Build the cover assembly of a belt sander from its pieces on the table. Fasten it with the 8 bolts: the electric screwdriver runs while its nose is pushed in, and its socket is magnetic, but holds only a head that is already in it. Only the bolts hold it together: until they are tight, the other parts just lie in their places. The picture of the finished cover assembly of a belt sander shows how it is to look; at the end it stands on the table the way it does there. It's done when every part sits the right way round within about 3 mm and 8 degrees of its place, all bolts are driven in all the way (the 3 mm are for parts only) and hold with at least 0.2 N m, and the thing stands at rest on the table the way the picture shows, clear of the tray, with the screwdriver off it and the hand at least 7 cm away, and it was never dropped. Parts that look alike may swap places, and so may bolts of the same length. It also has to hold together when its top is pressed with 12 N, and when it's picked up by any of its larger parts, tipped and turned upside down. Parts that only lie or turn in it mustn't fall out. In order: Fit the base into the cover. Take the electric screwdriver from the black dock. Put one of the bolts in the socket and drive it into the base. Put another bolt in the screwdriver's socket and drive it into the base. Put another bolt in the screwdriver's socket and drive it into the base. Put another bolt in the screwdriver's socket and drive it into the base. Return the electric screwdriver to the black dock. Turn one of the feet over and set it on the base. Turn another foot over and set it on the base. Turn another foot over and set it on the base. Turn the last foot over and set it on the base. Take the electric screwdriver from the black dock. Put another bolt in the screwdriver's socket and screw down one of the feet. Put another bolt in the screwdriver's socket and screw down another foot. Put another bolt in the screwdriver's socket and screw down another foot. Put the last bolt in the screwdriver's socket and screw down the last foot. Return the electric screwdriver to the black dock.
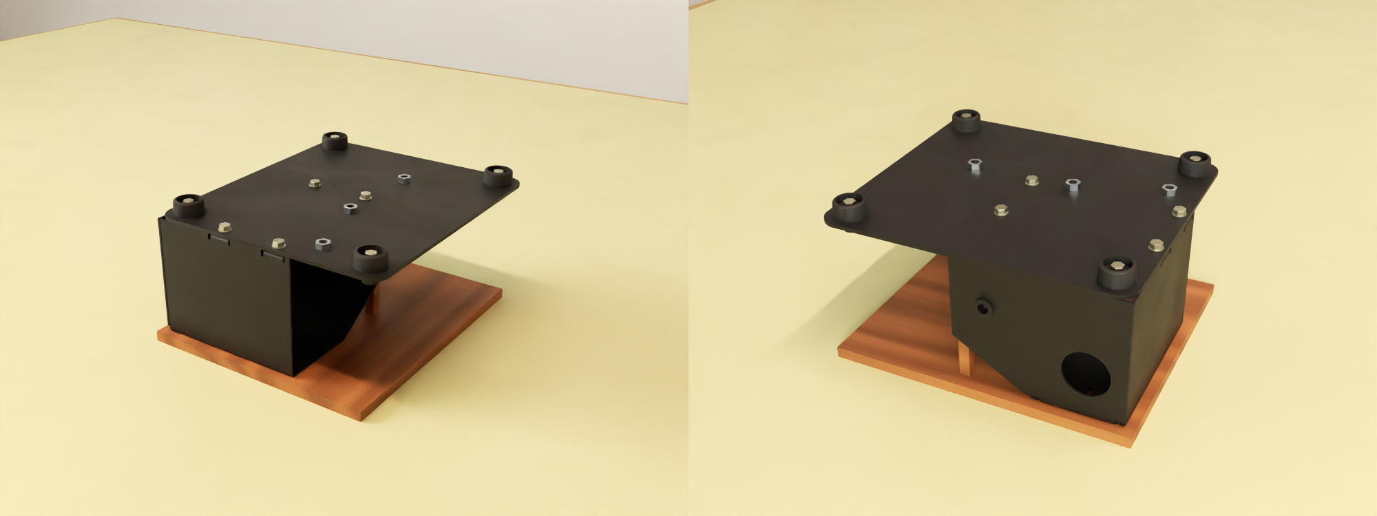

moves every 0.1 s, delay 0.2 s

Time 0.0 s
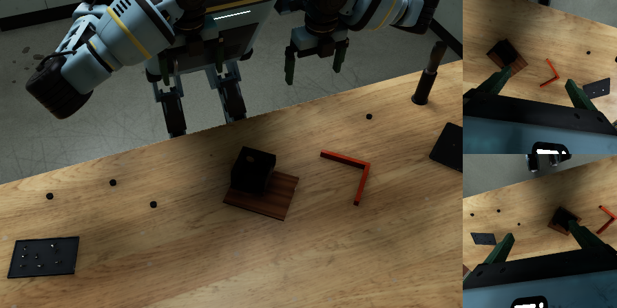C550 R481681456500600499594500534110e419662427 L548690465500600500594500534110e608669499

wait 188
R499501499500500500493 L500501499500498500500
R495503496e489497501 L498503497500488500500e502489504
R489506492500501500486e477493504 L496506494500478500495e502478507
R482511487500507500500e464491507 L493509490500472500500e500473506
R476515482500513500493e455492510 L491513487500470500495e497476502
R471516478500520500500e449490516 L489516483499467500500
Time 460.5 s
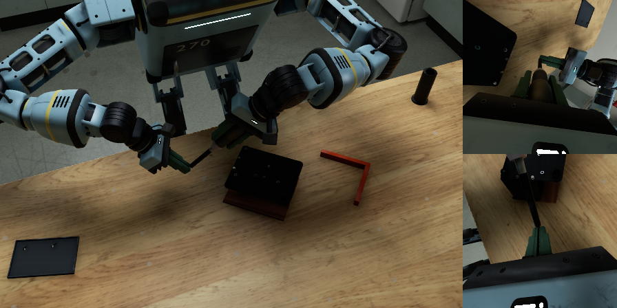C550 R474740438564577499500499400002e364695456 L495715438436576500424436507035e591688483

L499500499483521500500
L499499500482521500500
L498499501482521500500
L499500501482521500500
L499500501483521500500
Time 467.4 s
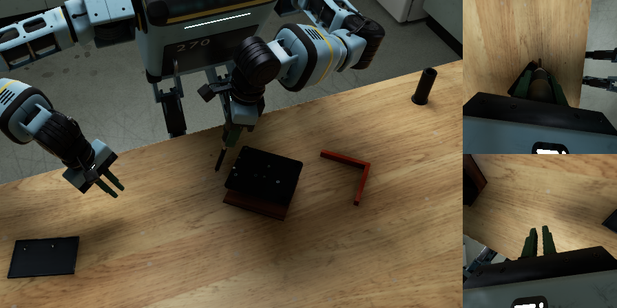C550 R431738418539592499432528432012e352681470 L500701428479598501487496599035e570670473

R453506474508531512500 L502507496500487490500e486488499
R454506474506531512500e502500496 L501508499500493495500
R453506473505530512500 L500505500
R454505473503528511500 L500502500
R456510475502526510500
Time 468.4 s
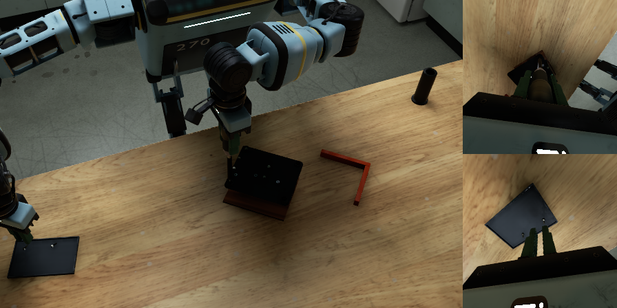C550 R381747393501600501406500535012e355684465 L500703424500600501458500591035e559661471

R500502500
hold
hold
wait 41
R502500500500501500500
R508500501499507500500
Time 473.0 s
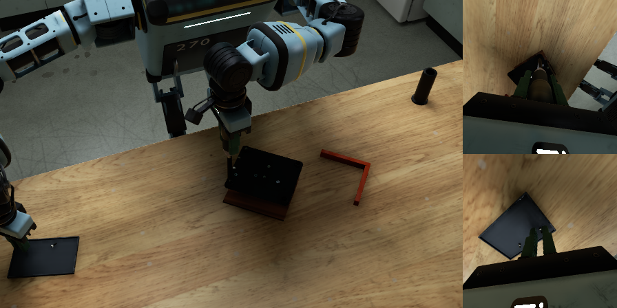C550 R380752392499600501407499536012e356685464 L500702424500600501458500591035e559661471

R517500502499513500500
R525500502500516500500
R530500502500517500500
R526500502500514500500
R518500502500510500500
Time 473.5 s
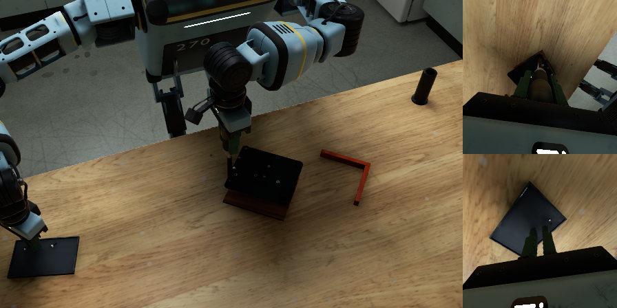C550 R388752392499600500416500554012e357686463 L500702424500600501458500591035e559661471

R510500501500505500500 L500499500
hold
hold
hold
hold
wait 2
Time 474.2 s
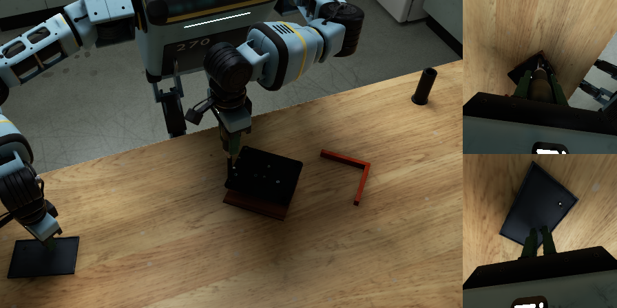C550 R395752393499600499423500564012e359688460 L500702424500600501458500591035e559661471

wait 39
R500502500
R500503501
R500504501501501500500
R499505501
R500505501
R500504501
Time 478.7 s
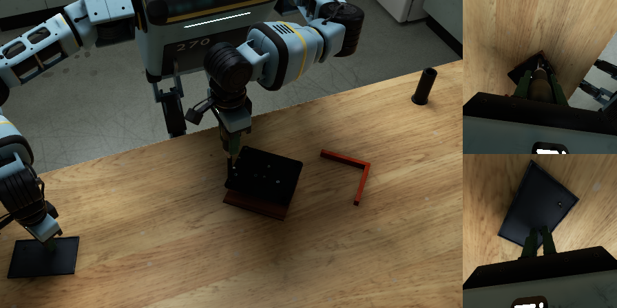C550 R395753393499600500424499565012e359688460 L500702424500600501458500591035e559661471

R500504500
R500505500
R500504500
R500503500
R500500500
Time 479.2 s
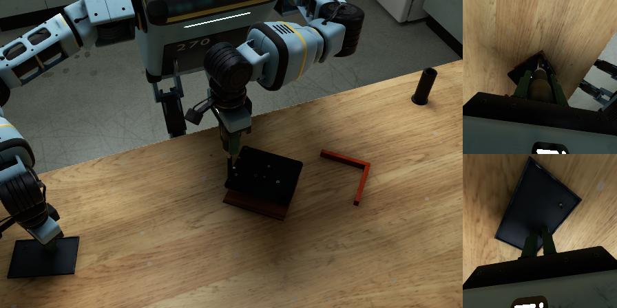C550 R395756393499600500424499565011e359689460 L500702424500600501458500591035e559661471

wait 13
R500500500500500500488
hold
hold
hold
R500499499
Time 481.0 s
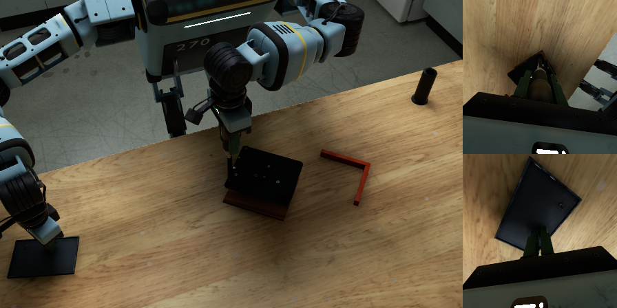C550 R395756393499600500424499565006e359689460 L500702424500600501458500591035e559661471

R499497496
R499496493
R500499491
R500502492500500500514
R499502495500500500508
hold
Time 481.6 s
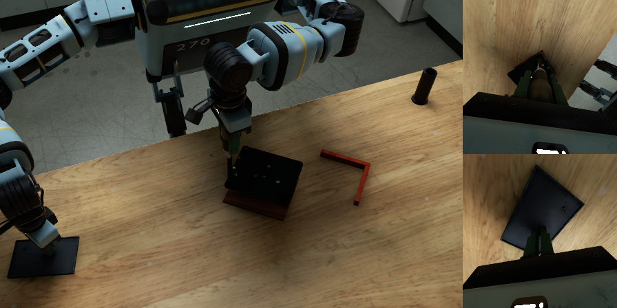C550 R395755390499600501424499565006e361690458 L500702424500600501458500591035e559661471

R500500500
R501499501
R502494502
R503489504
R506491508500500500503
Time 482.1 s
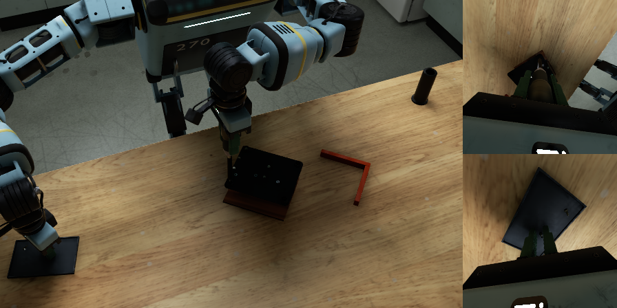C550 R394755389499600501424499565014e361690458 L500702424500600501458500591035e559661471

R507496510
R504499507500500500495
hold
hold
hold
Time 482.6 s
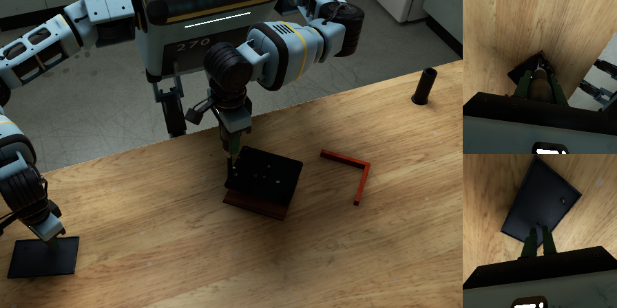C550 R397752393499600500424499565012e360689459 L500702424500600501458500591035e559661471

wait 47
R500502500
R501504500
R501505500500501500500
R500504500
R499504500
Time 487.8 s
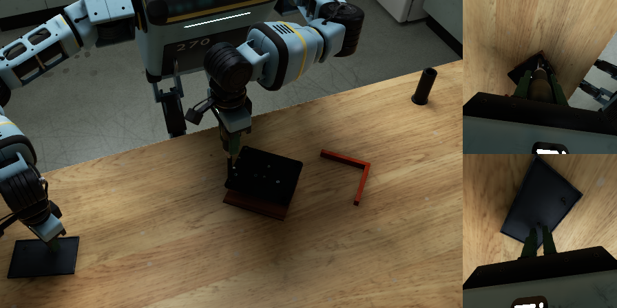C550 R397753393499600500424499565012e360689459 L500702424500600501458500591035e559661471

R500504500
R500505500
R500505500
R500504500
R500500500
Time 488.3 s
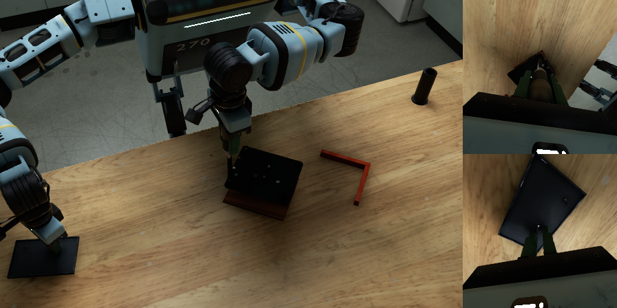C550 R397755393499600500424499565012e360690459 L500702424500600501458500591035e559661471

hold
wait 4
R500500500500500500488
hold
hold
hold
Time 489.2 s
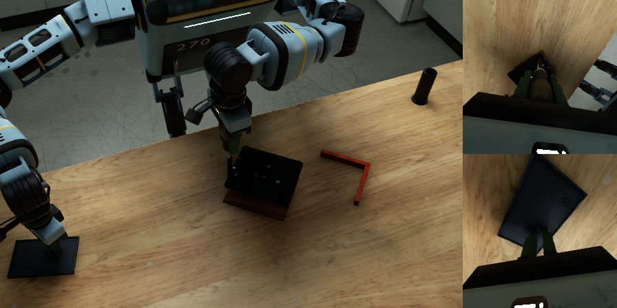C550 R397756393499600500424499565007e360690459 L500702424500600501458500591035e559661471

hold
hold
hold
hold
hold
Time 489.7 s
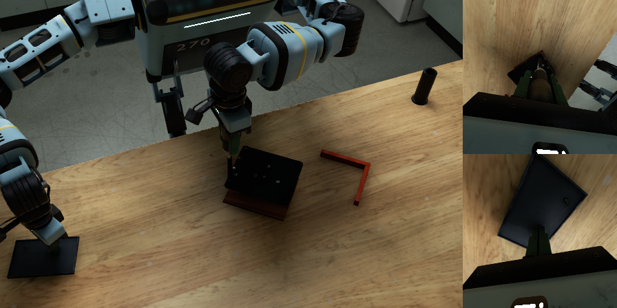C550 R397756392499600500424499565001e360690459 L500702424500600501458500591035e559661471

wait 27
L500500500
L500501500
L500502500
L500502500
L500502500
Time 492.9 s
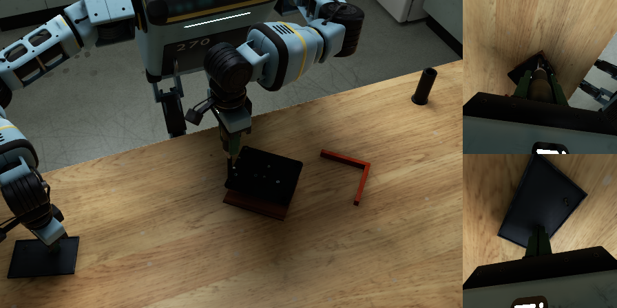C550 R397756393499600500424499565002e360690459 L500703424500600501458500591035e559662471

L500502500
L500502500
L500502500
L500502500
L500502501
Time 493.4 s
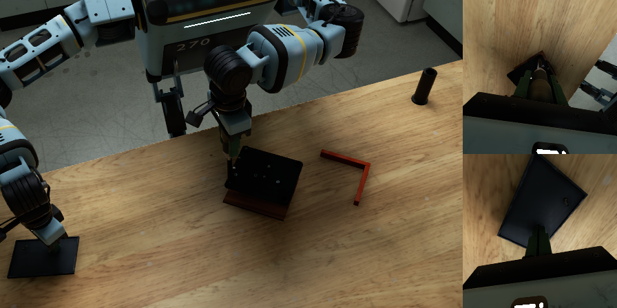C550 R397756393499600500424499565002e360690459 L500704424500600501458500591035e560662471

L500502501
L500501500
L500501500
L500501500
L500502500
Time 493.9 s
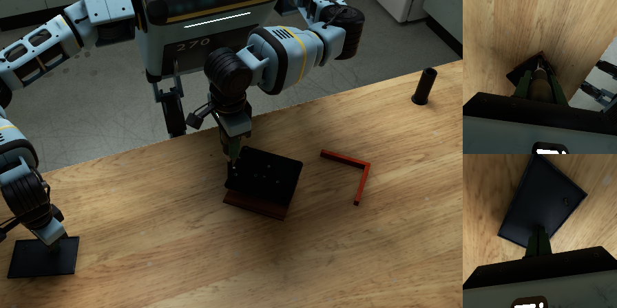C550 R397756393499600500424499565002e360690459 L500706424500600501458500591035e560663471

L500502500
L500499500
hold
hold
hold
hold
hold
hold
L500500500
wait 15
L499499499
hold
L500501500
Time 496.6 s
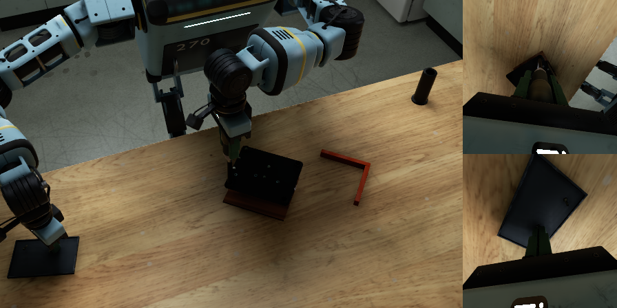C550 R397756393499600500424499565002e360690459 L500706424500600501458500591035e560663471

hold
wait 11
L500501500
L500503500
L500504500
hold
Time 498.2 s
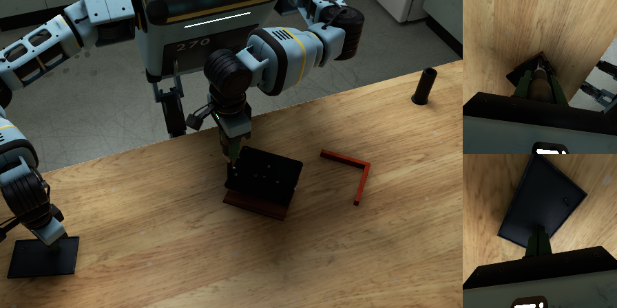C550 R397756393499600500424499565002e360690459 L500706424500600500458500591035e560663471

L500504500
hold
L500504500
L500504500
L500505500
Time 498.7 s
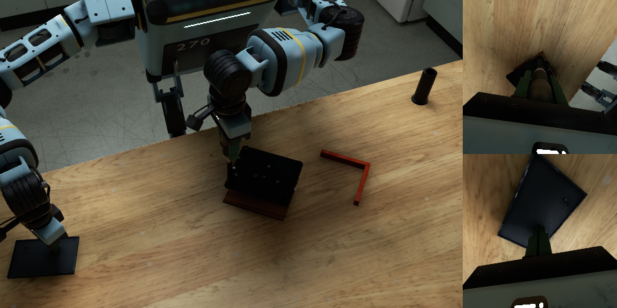C550 R397756393499600500424499565002e360690459 L500707424500600500458500591035e560664471

hold
hold
hold
L500504500
L500505500
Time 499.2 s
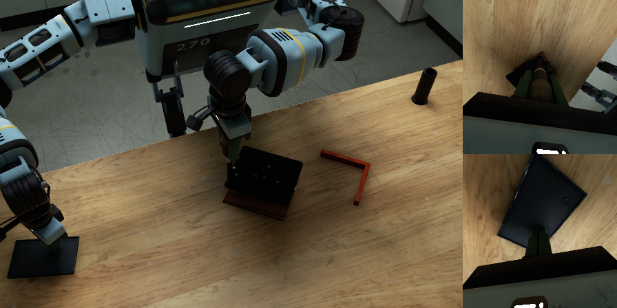C550 R397756393499600500424499565002e360690459 L500707424500600500458500591035e560664471

hold
hold
hold
L500505500
hold
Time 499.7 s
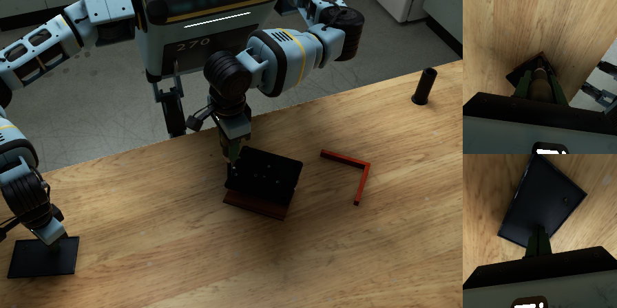C550 R397756393499600500424499565002e360690459 L500707424500600500458500591035e560664471

hold
hold
hold
hold
hold
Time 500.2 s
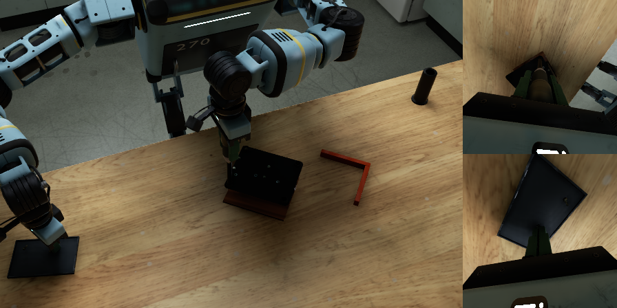C550 R397756393499600500424499565002e360690459 L500708424500600500458500591035e560664471

hold
hold
hold
L500505500
hold
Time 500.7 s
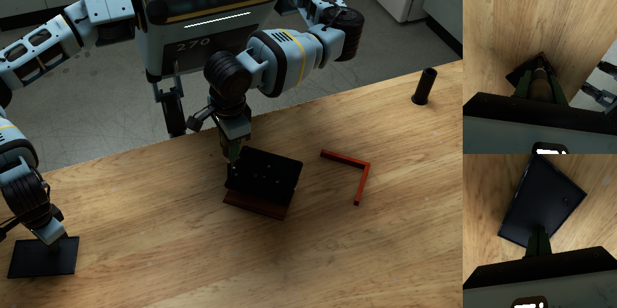C550 R397756393499600500424499565002e360690459 L500708424500600500458500591035e560664471

hold
hold
L500505500
hold
hold
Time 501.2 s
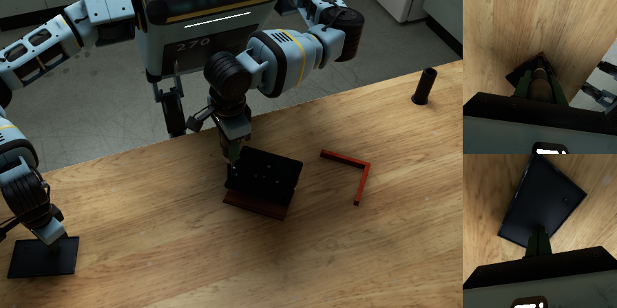C550 R397756393499600500424499565002e360690459 L500708424500600500458500591035e560664471

L500505500
hold
hold
hold
L500505500
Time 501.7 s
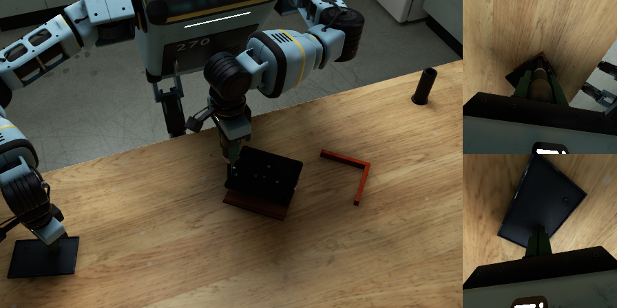C550 R397756393499600500424499565002e360690459 L500708424500600500458500591035e560664471

hold
hold
L500505500
hold
hold
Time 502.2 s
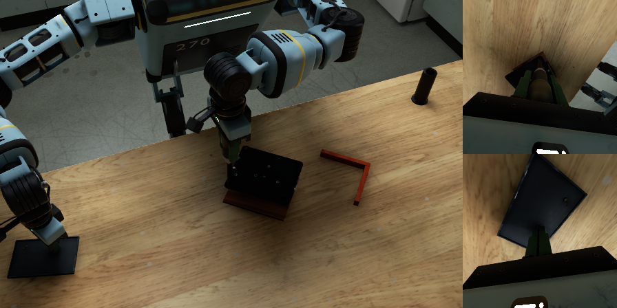C550 R397756393499600500424499565002e360690459 L500708424500600500457500590035e560664471

hold
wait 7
Le500511499
hold
L500506500
hold
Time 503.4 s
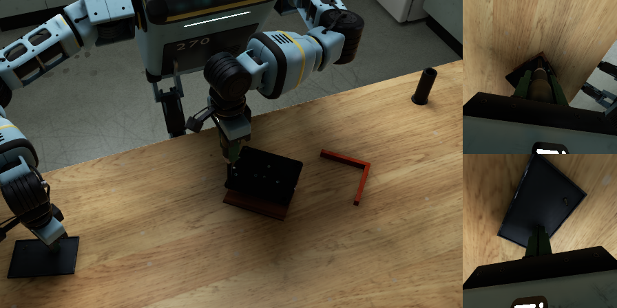C550 R397755393499600500424499565002e360690459 L500708424500600500458500591035e560666471

hold
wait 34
R500498500 L500505499
R500493500 L500503499
R501487500 L500501499
R505482503 L500500500500498500500
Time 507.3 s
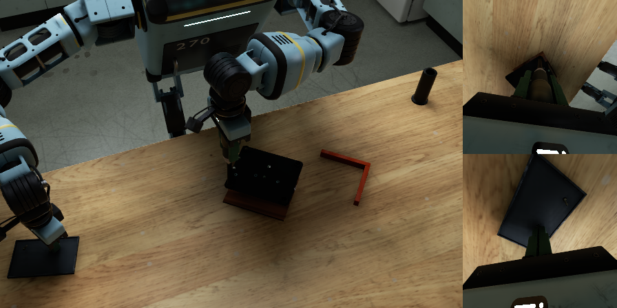C550 R397755393499600500424499565002e360689459 L500708424500600500458500591035e560667471

R511479507500496499500 L500500500500497500500
R521481513500487496500 L500500500500497500500
R529484519500479494500 L500500500
R532488521499475492500 L500498500500499500500
R533492522498473491500 L500495500
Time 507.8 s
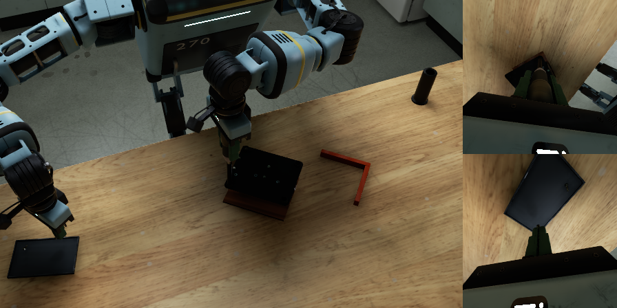C550 R404745397503600500416502555002e359687460 L500707424501600500455500589035e559666471

R535495523497470491500 L500491500
R535496524495469490500 L500490501
R535496524494468489500 L502494503500498501500
R535496523493468489500 L503498505500494504500
R535496523492467489500 L503501508501488508500
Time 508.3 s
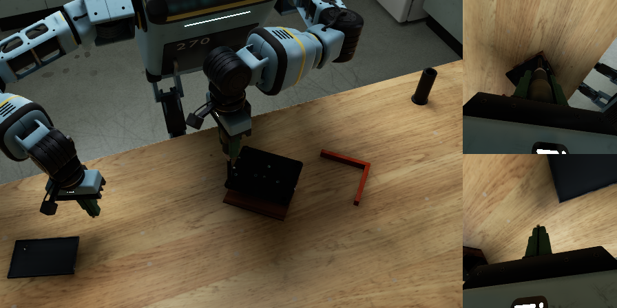C550 R423741409520598499402520502002e357686462 L500705424500600501454500589035e559665471

R535496523490467489500 L503502510502483511500
R535496523488468489500 L503502513502479514500
R535496523487468489500 L503503516503477515500
R535497524486469489500 L503505518506476516500
R535496524485471489500 L501507518508476517500
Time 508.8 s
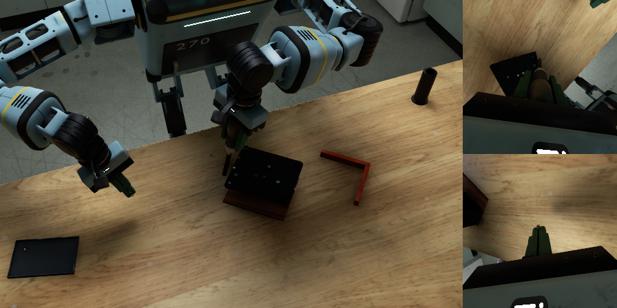C550 R443739421539592499426531440002e357686463 L501705430481598500431486571035e571669473

R535496523485472490500 L497509515509476517500
R535498521485474490500e507508491 L493511511510477516500
R533500519484476491500 L490510506511478516500e514523510
R530500517485478491500 L490508502512480515500
R524502513486481492500 L491505500511483513500
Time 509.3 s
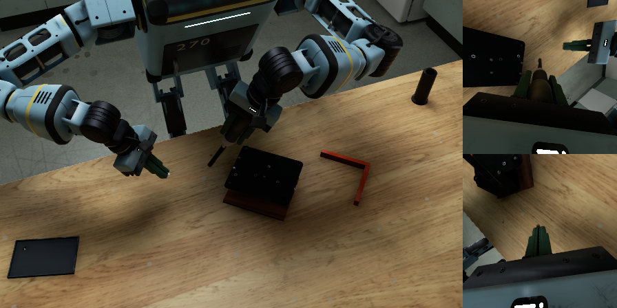C550 R462738433556583499474517405002e359691461 L500711438452588501417454530035e586683480

R518506509489486494500 L493506500510486511500
R512507504494493497500 L495504500506492507500
R507507501 L496503500502497503500
hold
L499499501500500500500
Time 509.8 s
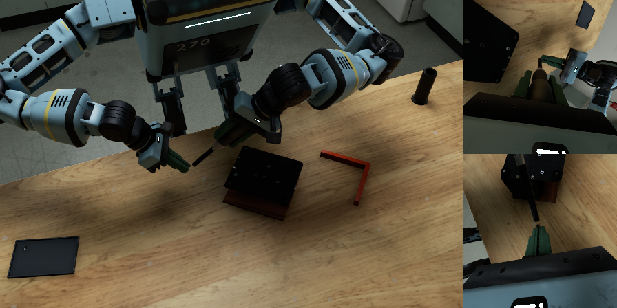C550 R473740438564577499500498400002e363696457 L496714438436577501423436500035e590692484

L500499501
hold
hold
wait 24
L499501499
L498502498
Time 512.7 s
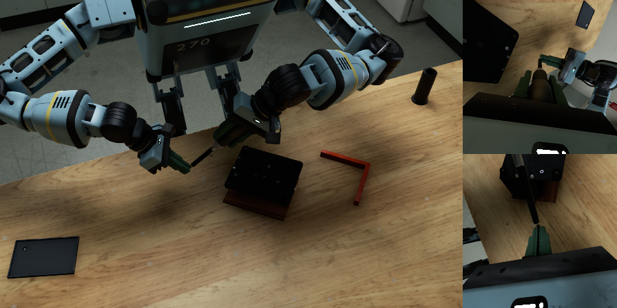C550 R474740437564577499500499400002e364697457 L496714438436577501423436500035e590693484

L497502499
L498501500498502500500
L499501500491510500500
L500501500485518500500
L500501500483521500500
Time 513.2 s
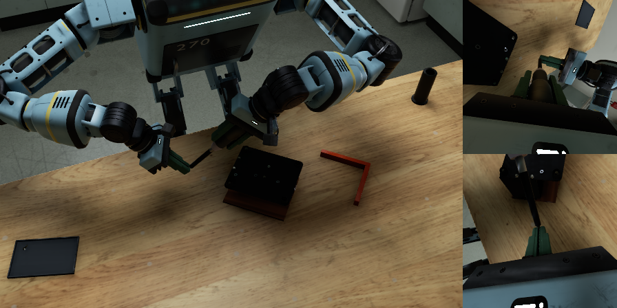C550 R474740437564577499500499400002e364697457 L495715438436577500424436505035e589693483

L499501499482521500500
L499500500482521500500
R501499501 L499499500482520500500
L499500501483520500500
L499501501482521500500
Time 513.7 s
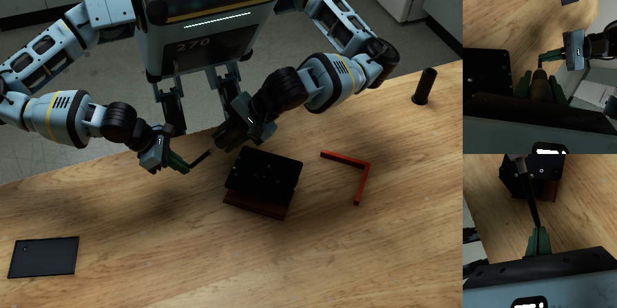C550 R473740437563577499500499400002e364697457 L495715437436576501434444549035e588695483

L499501500482521500500
L500501500483521500500
L499501500482521500500
L499501500482520500500
L499500500483520500500
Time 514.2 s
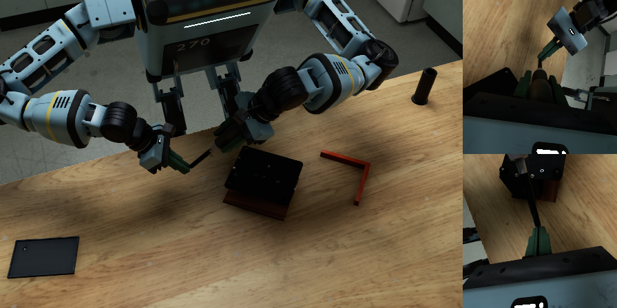C550 R474740438564577499500499400002e364697457 L495715438436577501465469588035e587696483

L499500500483521500500
L499500500482521500500
L499500500482521500500
L499500500482521500500
L499501500482521500500
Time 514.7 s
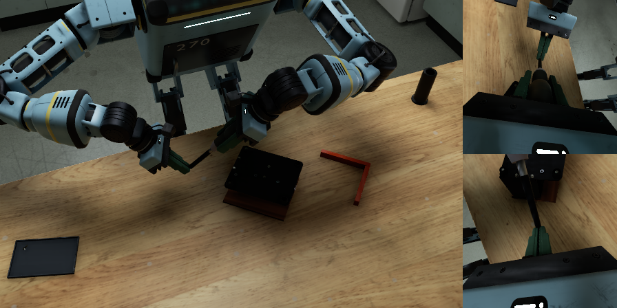C550 R473740438564577499500499400001e364697457 L494716438436577501503502600035e587698484

L499501499482521500500
L499501500485518500500
L499500500492510500500
hold
L500500500500500500500
